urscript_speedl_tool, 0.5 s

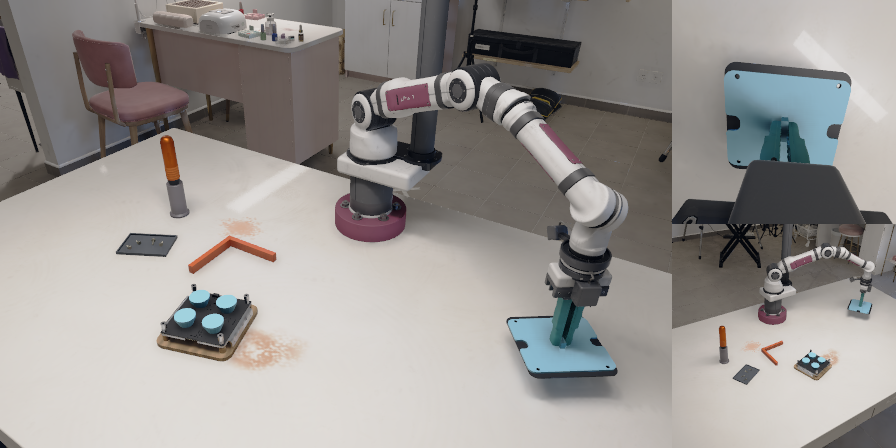R 366 623 641, 1 100 -1, -100 1 -4, 7. Camera 1455, 0 53 85, 100 0 0

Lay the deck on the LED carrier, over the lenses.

speedl(in_tool([-0.042, 0.211, -0.023, 0.01, 0.00, 0.11]), a=5)
rq_move(255)
